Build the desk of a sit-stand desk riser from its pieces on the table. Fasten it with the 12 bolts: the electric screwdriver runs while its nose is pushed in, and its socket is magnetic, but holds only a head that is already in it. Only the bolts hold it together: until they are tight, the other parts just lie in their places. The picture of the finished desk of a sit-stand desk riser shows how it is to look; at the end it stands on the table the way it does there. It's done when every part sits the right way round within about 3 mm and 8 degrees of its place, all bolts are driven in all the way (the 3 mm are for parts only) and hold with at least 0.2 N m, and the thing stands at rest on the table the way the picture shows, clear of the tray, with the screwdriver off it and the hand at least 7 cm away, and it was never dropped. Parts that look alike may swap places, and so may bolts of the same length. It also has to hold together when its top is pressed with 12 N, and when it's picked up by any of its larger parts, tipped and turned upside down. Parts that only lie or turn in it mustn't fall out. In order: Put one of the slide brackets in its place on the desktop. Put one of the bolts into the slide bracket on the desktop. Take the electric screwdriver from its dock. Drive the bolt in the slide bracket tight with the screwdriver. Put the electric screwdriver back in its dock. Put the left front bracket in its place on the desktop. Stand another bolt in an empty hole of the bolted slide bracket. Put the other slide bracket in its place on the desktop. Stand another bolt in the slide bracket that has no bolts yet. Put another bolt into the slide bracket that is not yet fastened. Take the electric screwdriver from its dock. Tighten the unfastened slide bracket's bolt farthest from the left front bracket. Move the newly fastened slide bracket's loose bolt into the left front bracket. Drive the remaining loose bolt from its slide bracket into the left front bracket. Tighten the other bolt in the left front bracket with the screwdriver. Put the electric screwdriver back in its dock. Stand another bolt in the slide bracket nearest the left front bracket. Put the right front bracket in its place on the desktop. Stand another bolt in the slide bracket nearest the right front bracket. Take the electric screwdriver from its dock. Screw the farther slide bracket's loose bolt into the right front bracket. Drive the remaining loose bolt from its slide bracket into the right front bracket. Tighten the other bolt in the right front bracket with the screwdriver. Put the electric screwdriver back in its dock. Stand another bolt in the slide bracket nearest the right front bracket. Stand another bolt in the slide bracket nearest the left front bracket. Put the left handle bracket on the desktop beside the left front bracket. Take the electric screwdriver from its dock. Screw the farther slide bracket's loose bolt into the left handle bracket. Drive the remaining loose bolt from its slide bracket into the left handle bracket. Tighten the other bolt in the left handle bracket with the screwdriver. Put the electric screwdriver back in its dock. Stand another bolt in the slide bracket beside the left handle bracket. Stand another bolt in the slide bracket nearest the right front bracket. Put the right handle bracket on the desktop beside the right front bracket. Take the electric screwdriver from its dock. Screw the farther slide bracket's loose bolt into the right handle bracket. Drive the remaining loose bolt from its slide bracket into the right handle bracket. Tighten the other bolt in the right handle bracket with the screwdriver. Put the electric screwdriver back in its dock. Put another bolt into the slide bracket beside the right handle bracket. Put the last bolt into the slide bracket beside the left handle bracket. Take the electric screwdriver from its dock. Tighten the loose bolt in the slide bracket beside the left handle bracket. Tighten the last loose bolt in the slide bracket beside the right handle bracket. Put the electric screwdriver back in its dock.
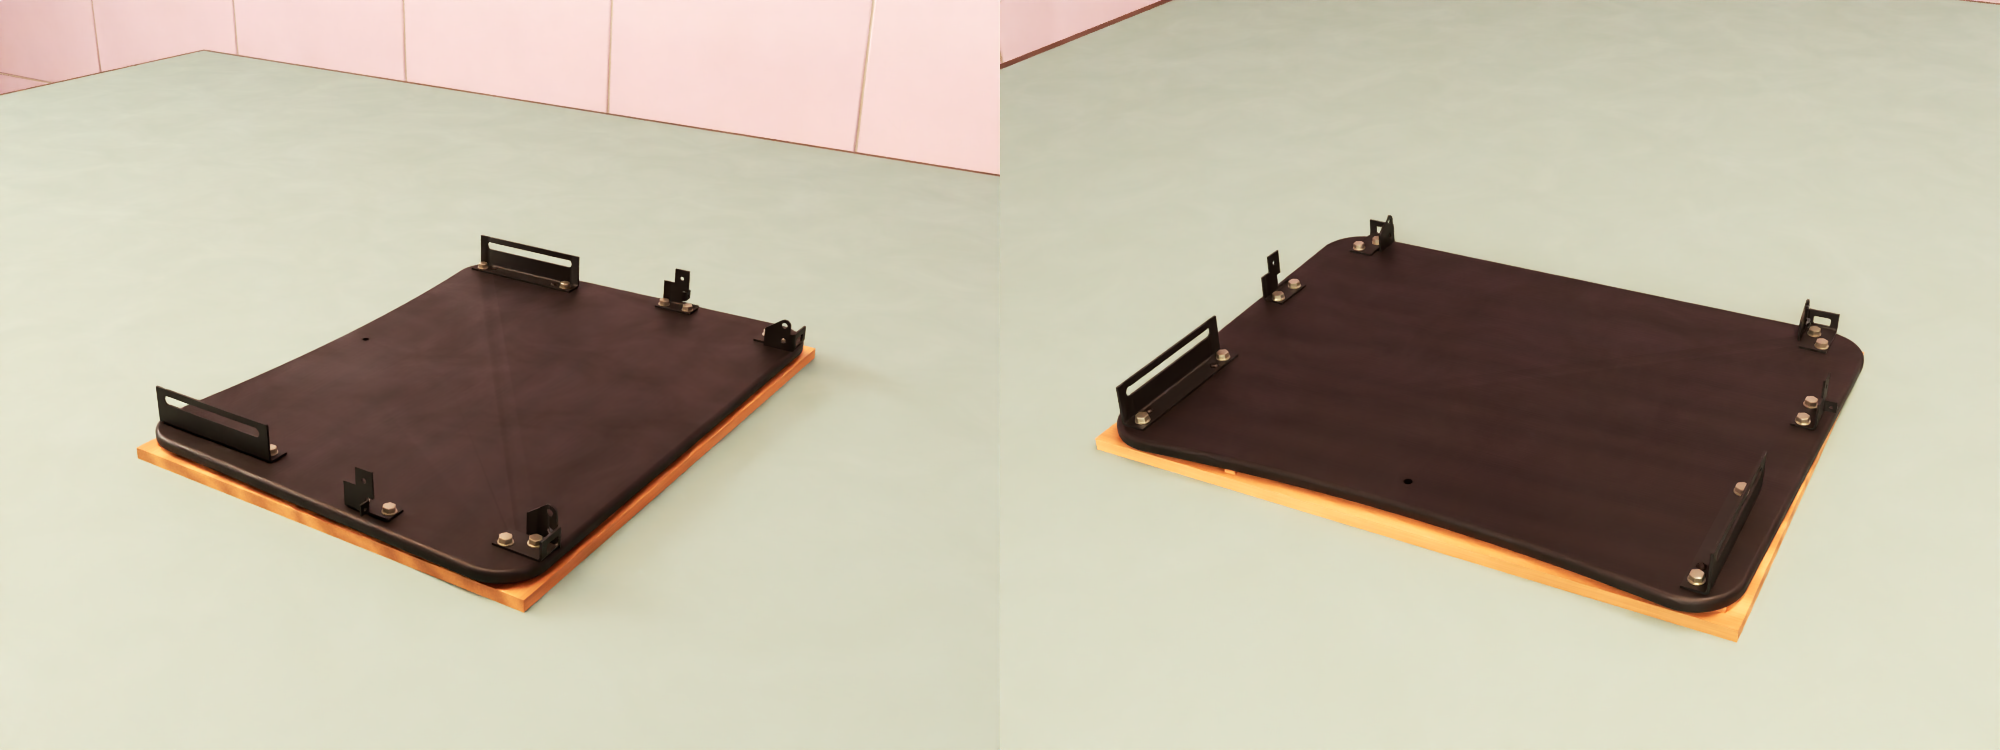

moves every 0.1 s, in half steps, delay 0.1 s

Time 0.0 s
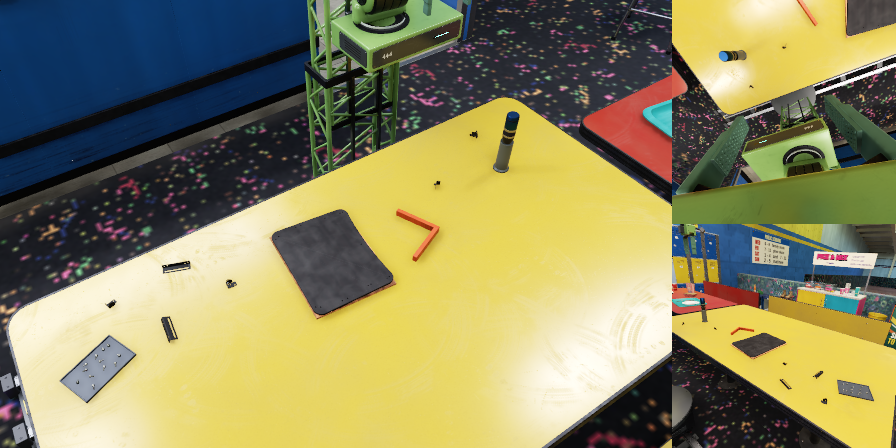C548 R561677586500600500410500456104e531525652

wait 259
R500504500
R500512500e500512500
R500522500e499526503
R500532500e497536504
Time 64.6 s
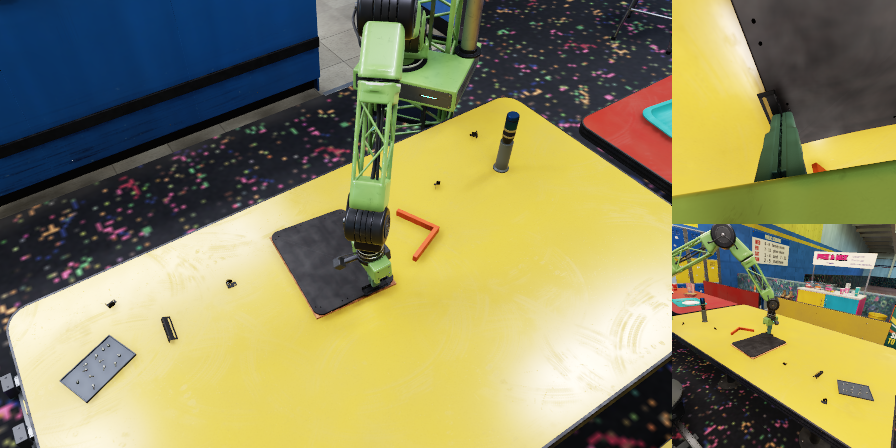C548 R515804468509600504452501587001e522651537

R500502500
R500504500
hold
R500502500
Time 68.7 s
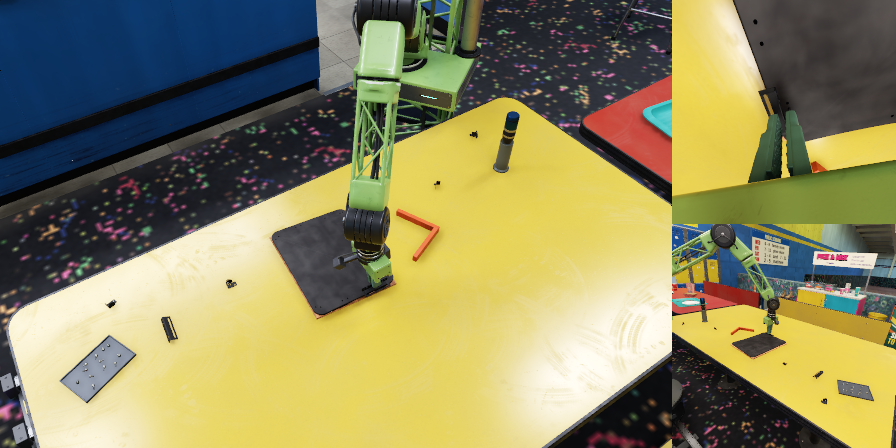C548 R515802468509599505451500587008e522651537

R500494500
hold
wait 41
R500498500
R500482500
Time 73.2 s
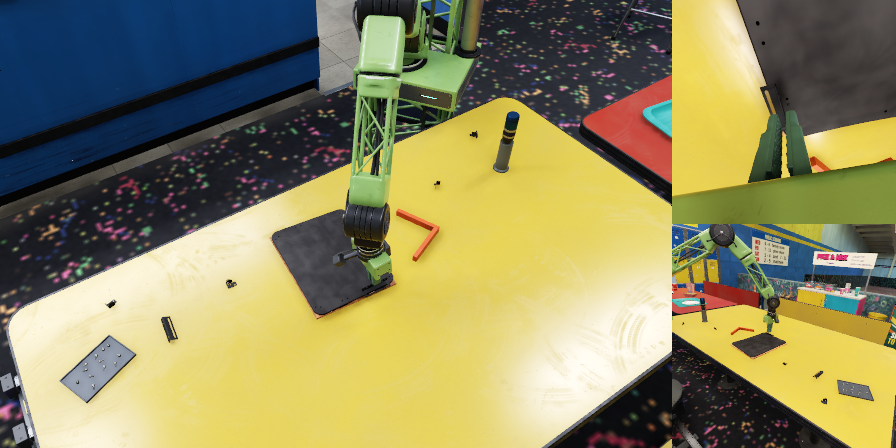C548 R515800468509599505451500587008e522649538

R501464502
R501448502
R500442500
R499448498
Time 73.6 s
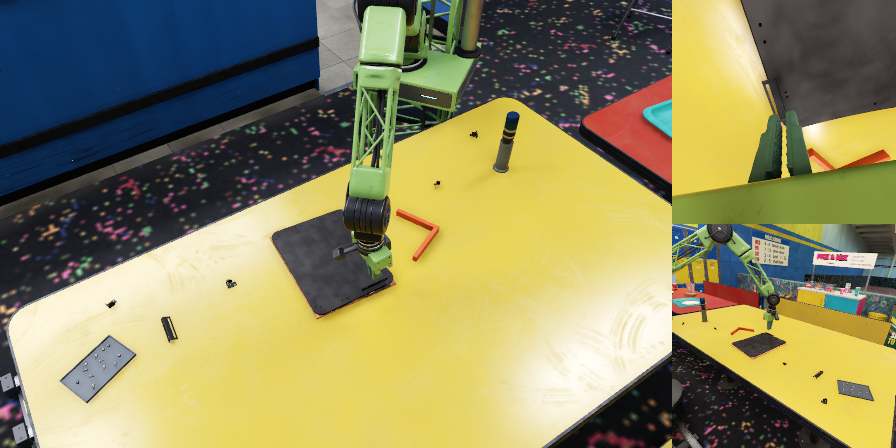C548 R515793469509599505451500587008e522645541

R500464500
R500482500
hold
hold
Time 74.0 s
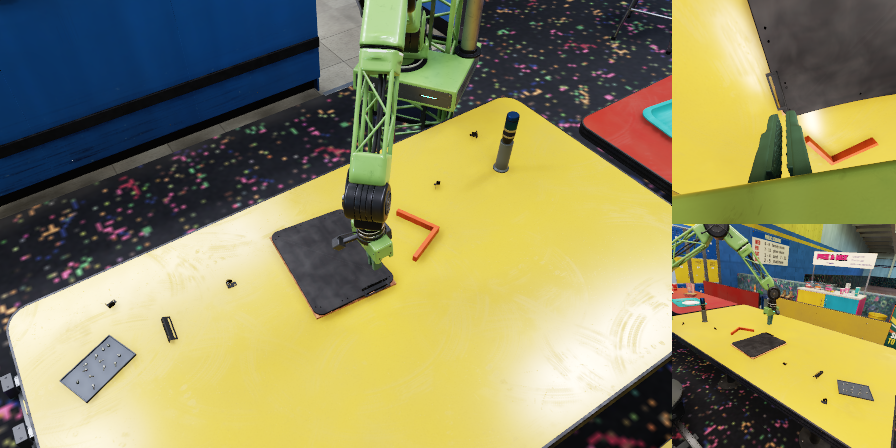C548 R515785468509599505451500587008e523640545

hold
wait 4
B499501502
B492505514
B483511529
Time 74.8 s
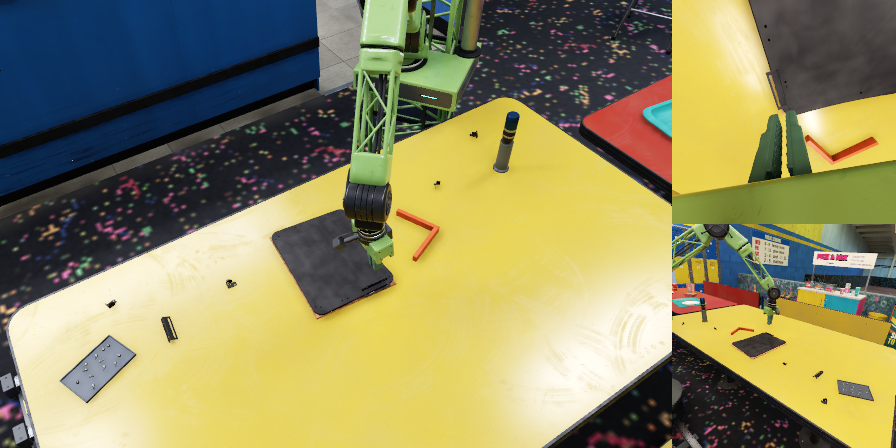C548 R517785468509599505451500587008e523640545

B479516538
B482514533
B490507517
hold
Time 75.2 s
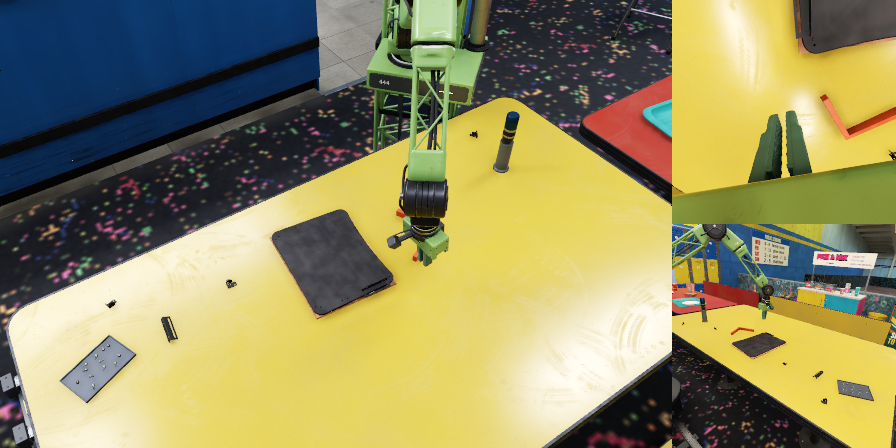C548 R548785471508600506442500582008e546640547

hold
hold
hold
hold
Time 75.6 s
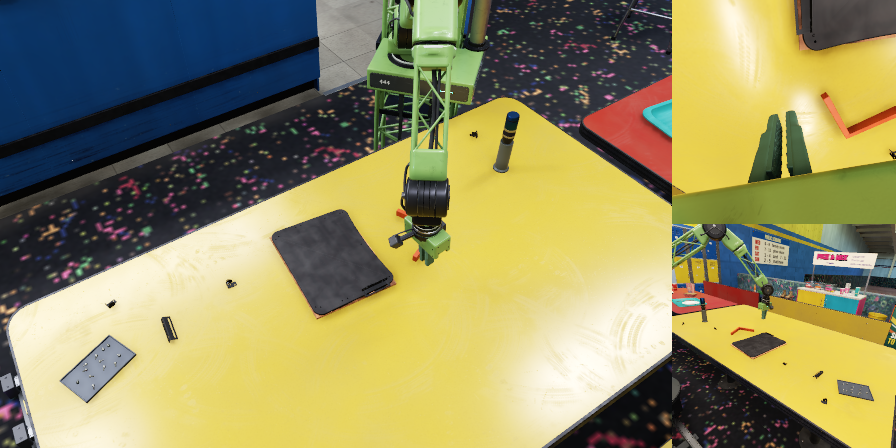C548 R547785471509599506442500582008e547640548

hold
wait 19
R500500500500500500505
R497498499503504501500
R493496499505510502511
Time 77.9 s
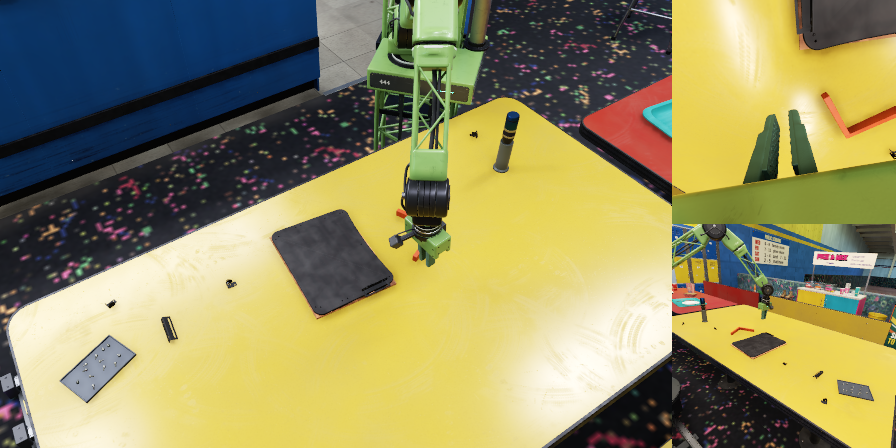C548 R547785471509599506443500582013e547640548

R487494495507518505500
R481492493511524508513
R481494493513528509500
R480496494516532510513
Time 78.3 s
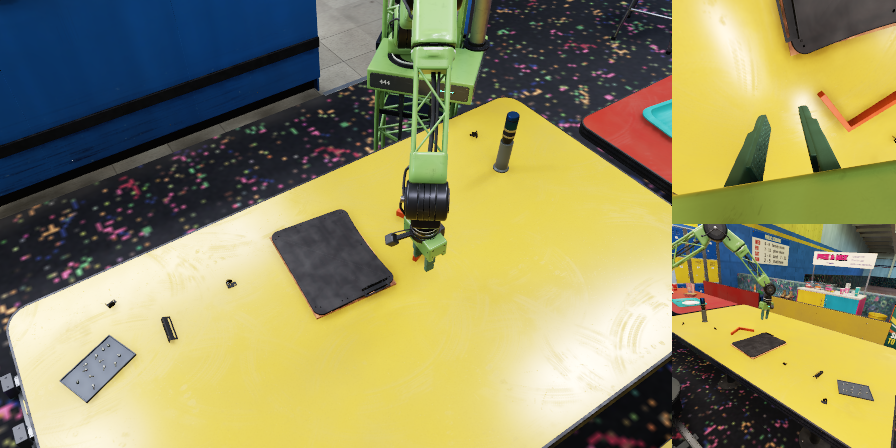C548 R544784470505599512456492589038e546641547

R480498494516534515500
R480500494514532515512
R480502494514530515500
R477500493515530517512
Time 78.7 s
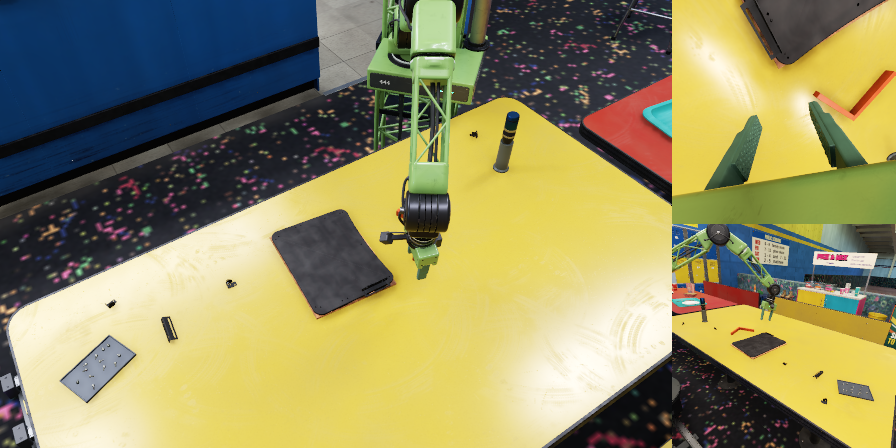C548 R540783469500598522480478596062e546647543

R477504493514532520500
R478506495512530521512
R478506495510530522500
R479508497510530522511
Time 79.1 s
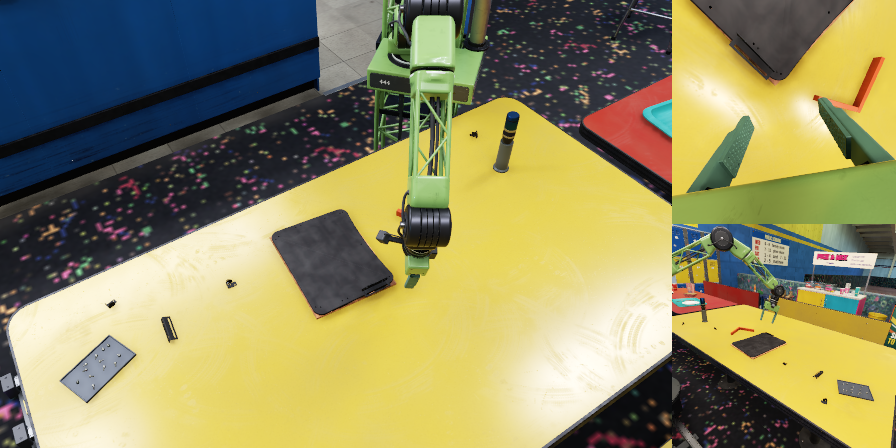C548 R535784467492594533506468595086e546653539

R479510497510528522500
R480508494509528523506
R480508494509528524500
R480510494508528527500
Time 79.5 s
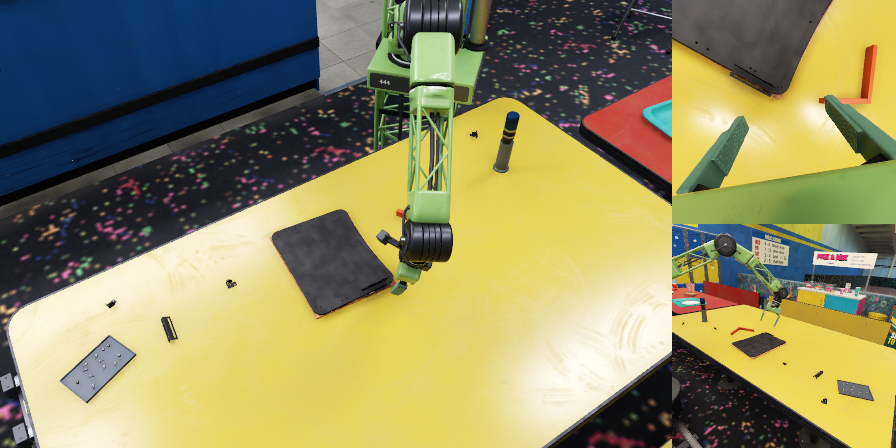C548 R530786466485590542532465588104e545661534

R481512493508526525500
R482512495506526526500
R480512496507526528500
R480514496507524528500
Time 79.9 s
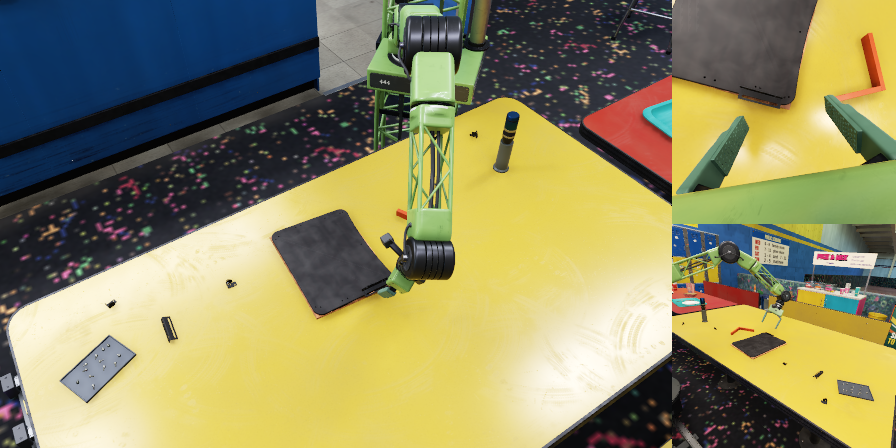C548 R526788465478583550556469577104e546670530

R481516493505524529500
R481518493503524530500
R480518494503524530500
R480518494503522530500
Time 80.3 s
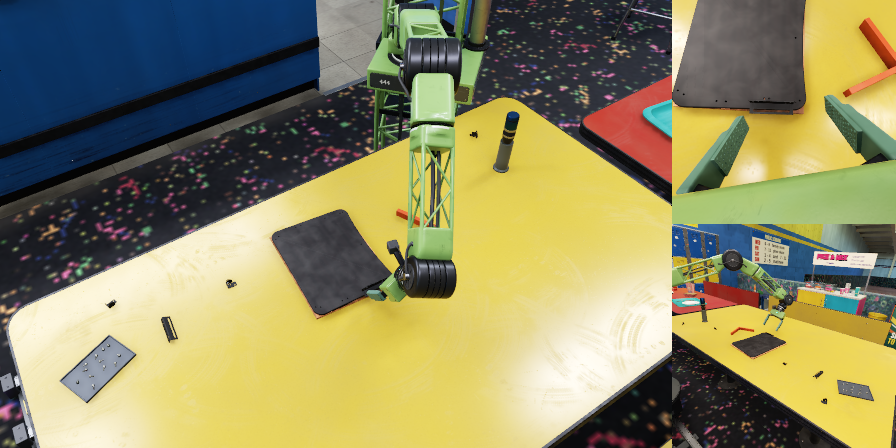C548 R522792464471576558575481563104e546680525

R482516495502520528500
R488516497501518526500
R490514498501514520500
R492510497502508514500
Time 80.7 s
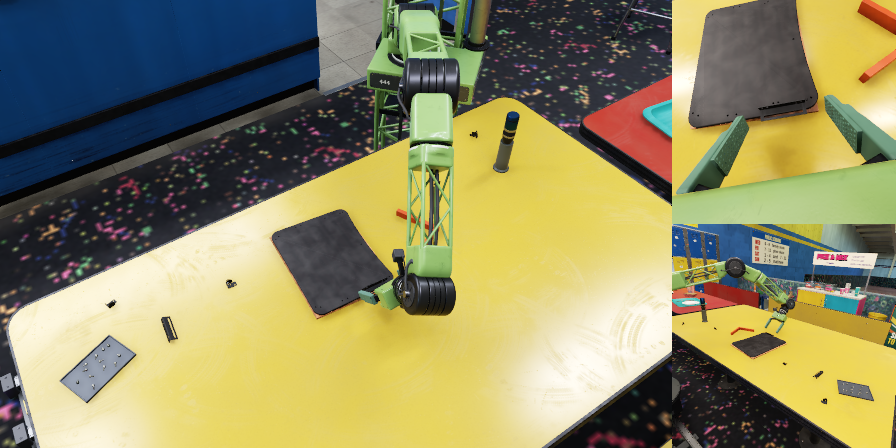C548 R518795463465569564586496551104e546691522

R495504498502504508500
hold
hold
hold
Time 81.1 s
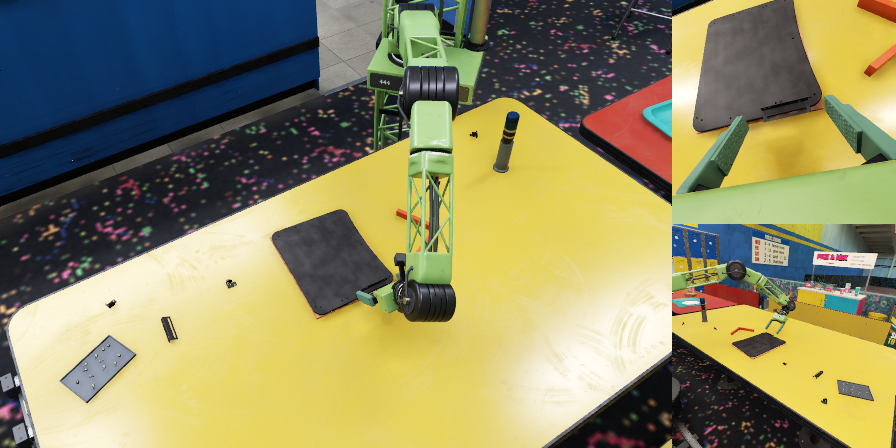C548 R517796462464566566587500548104e546695520

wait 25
R501502502500500500487
R498508505
R495516507500500500481
R494522510
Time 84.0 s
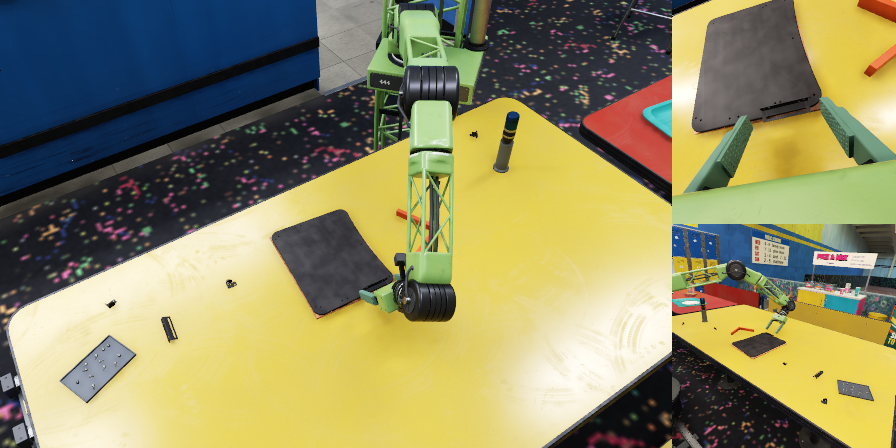C548 R517797463464566565587500549091e546694520

R493524512
R493518512
R494512510
R498506505
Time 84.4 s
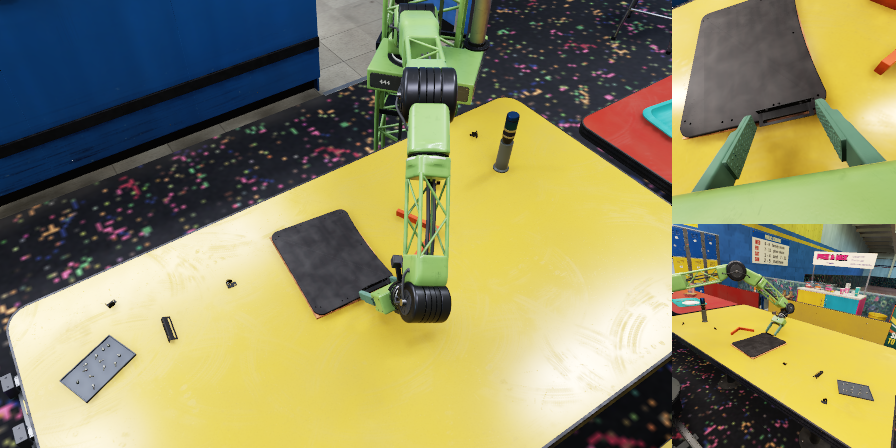C548 R516802465464566566587500549079e545695520

hold
R500500500500500500460
R500500500500500500460
R500500500500500500460
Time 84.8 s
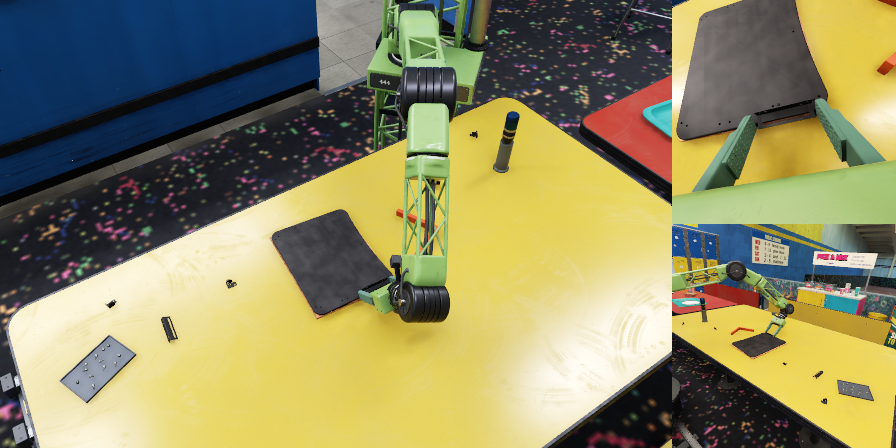C548 R515802466464566566587500549079e545695520

R500500500500500500490
R501500502500500500490
R501500502500500500490
R500500500
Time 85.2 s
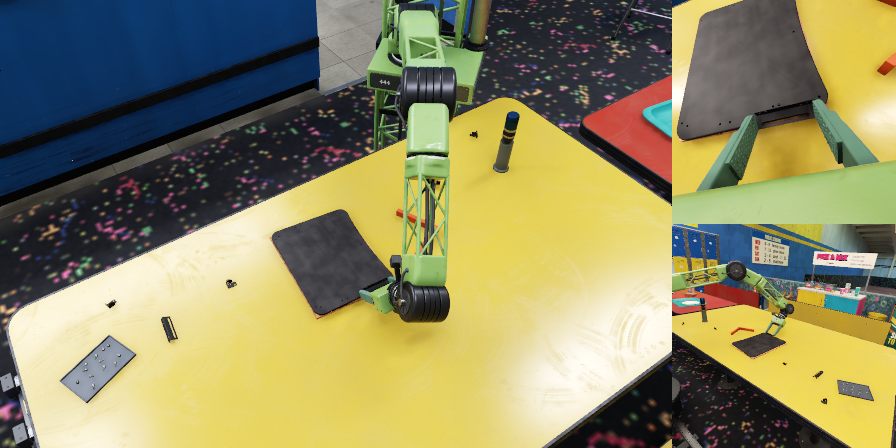C548 R515802466464566566587500549073e545695520

hold
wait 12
R500490500499500498500
R502476499498500496500
R503468501497500488500
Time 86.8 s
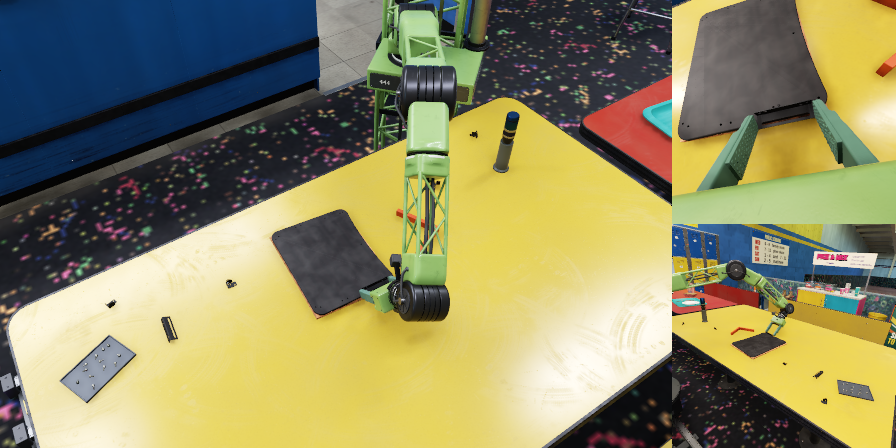C548 R515801466464567565587499549073e544694521

R504472503496500478500
R501474502492502470500
R503476501491504467500
R504478500488502466500
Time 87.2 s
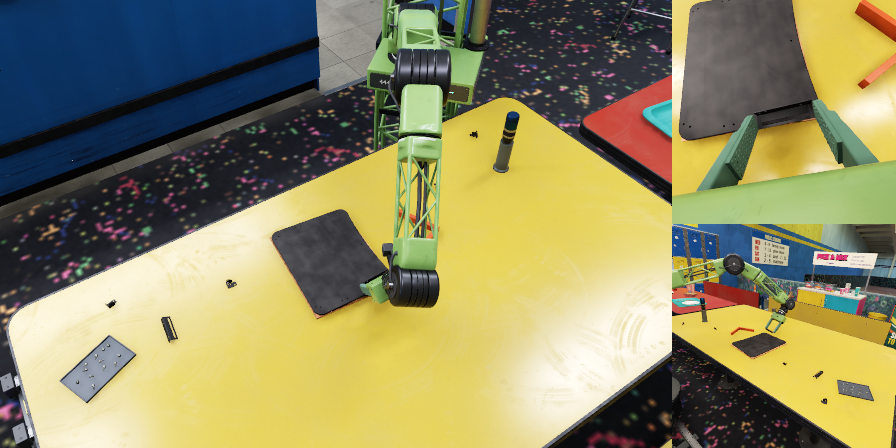C548 R516795466477575562586486549073e541686524

R504480500488502466500
R504480503488502466500
R504482500485502465500
R504480500484504466500
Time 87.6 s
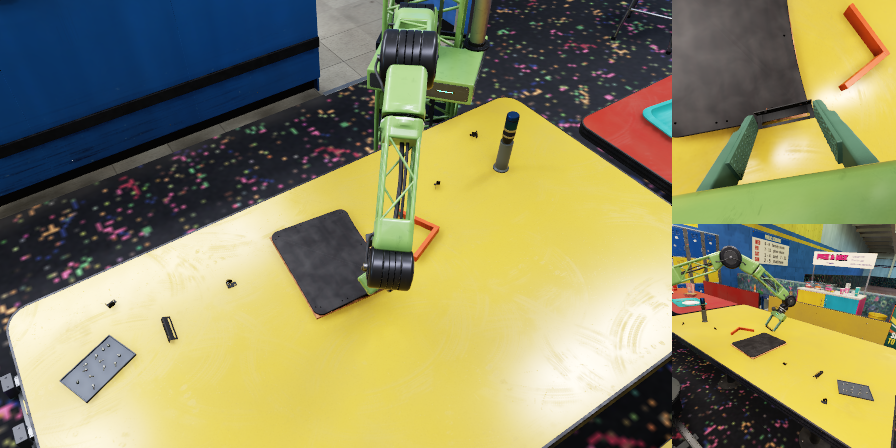C548 R517790467498583555581469550073e534677528

R504480500484504466500
R507484501482504467500
R506484499480504467500
R504482500480504467500
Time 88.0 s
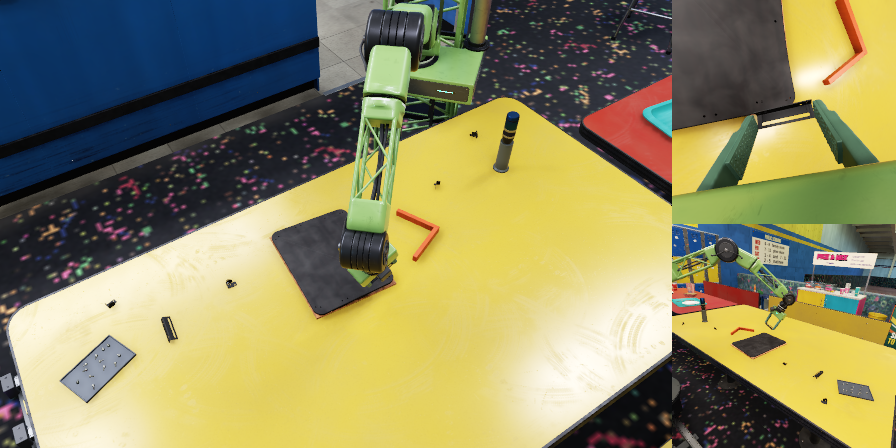C548 R518786467520588544573457553073e526668533

R504484500478504468500
R504484500476506469500
R503484501475508472500
R503486501475508472500
